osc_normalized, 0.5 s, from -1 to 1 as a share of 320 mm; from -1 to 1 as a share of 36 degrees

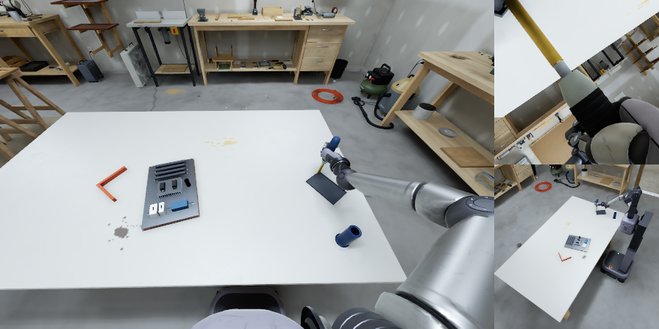R 644 -369 906, 77 -63 -8, 61 77 -18, 0, tips 14 55 98, 18 60 105, 4 32 102, -10 44 100. Base. Head 0 50. Camera 129 -2 1407, 65 0 -76, 0 -100 0

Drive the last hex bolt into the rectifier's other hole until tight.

[0.023, -0.016, 0.004, 0.013, 0.001, -0.007, 1.00, 0.000, 0.000, 0.000, 0.000, 0.000, 0.000, 0.000, -0.001, -0.003, 0.000, 0.000, 0.000, 0.000, 0.000, 0.000, 0.000, 0.000]
